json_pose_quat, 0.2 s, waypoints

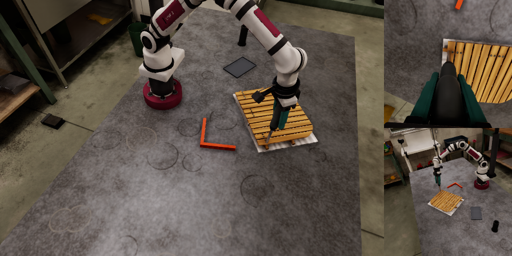R 483 -95 160, 15 11 -98, -55 83 0, 34. Camera 403 -648 745, -23 56 -79, 93 38 0
{"arm": {"position": [0.483, -0.095, 0.160], "rotation": [0.089, -0.287, 0.953, 0.029], "gripper": 0.034}}

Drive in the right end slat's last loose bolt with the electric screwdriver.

{"arm": {"position": [0.482, -0.096, 0.156], "rotation": [0.086, -0.287, 0.954, 0.027], "gripper": 0.025}}
